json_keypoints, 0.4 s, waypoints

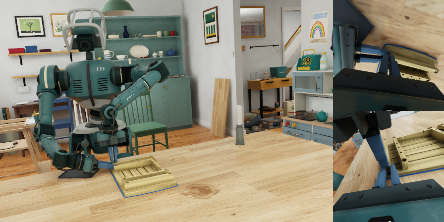R 468 96 29, -21 92 -32, 97 22 0, 13. L 459 107 53, 0 0 -100, -30 95 0, 6. Base. Camera 1702 215 447, -98 11 -16, 12 99 -8
{"right": {"points": [493.2, -14.6, 67.6, 451.8, 92.5, 29.1, 483.7, 99.8, 29.1]}, "left": {"points": [458.8, 106.5, 172.9, 455.3, 119.1, 52.9, 463.1, 94.4, 52.8]}, "base": [0.0, 0.0, 0.000]}

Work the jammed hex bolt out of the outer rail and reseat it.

{"right": {"points": [493.5, -14.7, 67.6, 458.2, 93.7, 29.0, 477.7, 98.2, 29.0]}, "left": {"points": [459.0, 107.0, 170.9, 456.1, 116.9, 50.9, 462.1, 97.8, 50.8]}}
